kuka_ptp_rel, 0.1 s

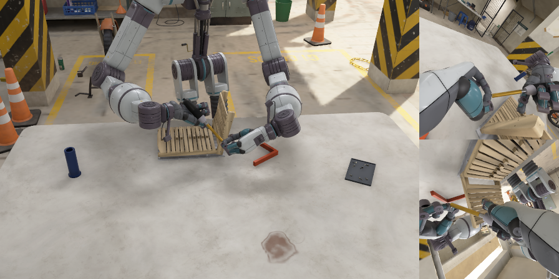R joints 8 36 -2 101 -59 91 -30, 493 -203 236, 36 89 29, -70 46 -54, 0, tips 85 117 98, 31 59 101, 7 49 87. L joints 38 4 -34 69 84 -77 1, 567 -195 108, -75 -54 -39, -63 76 15, 0, tips 24 -51 132, 29 -64 136, 9 -55 85. Torso joints 560. Base. Camera 1711 -815 966, -75 37 -54, 44 90 0

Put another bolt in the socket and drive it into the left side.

L: PTP_REL {A1 -0.07, A2 0.04, A3 0.00, A4 0.12, A5 -0.01, A6 0.01, A7 0.04}
